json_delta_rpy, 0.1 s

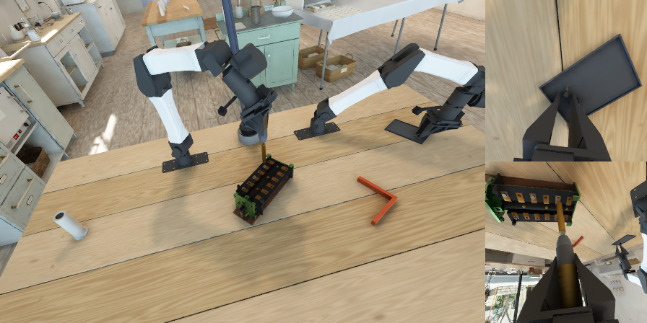R 261 -3 237, 34 51 -79, -83 55 0, 30. L 241 657 18, -4 -14 -99, -96 28 0, 21. Camera 820 -148 682, -70 9 -70, 23 97 -11

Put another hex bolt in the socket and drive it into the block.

{"right": {"grip": 0.33}, "left": {"position": {"x": -0.4, "y": -0.7, "z": -1.5}, "grip": 0.25}}
